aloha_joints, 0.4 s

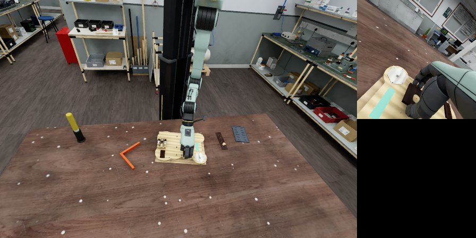R joints 55 -7 108 6 -64 -8, 371 -353 800, 2 -2 -100, 67 -74 3, 56, tips 19 14 149, 31 89 151, 9 90 149, -14 51 68. Torso joints 686. Base. Camera 687 -853 1592, -47 56 -68, 71 70 9
[0.968, -0.114, 1.893, 0.102, -1.118, -0.145, 0.49, 0.019, 0.014, 0.149, 0.031, 0.089, 0.151, 0.009, 0.090, 0.149, -0.014, 0.051, 0.068, 0.686, 0.000, 0.000, 0.000]

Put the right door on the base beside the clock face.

[0.968, -0.115, 1.890, 0.102, -1.111, -0.147, 0.60, 0.019, 0.008, 0.149, 0.031, 0.097, 0.150, 0.009, 0.097, 0.150, -0.014, 0.050, 0.076, 0.686, 0.000, 0.000, 0.000]
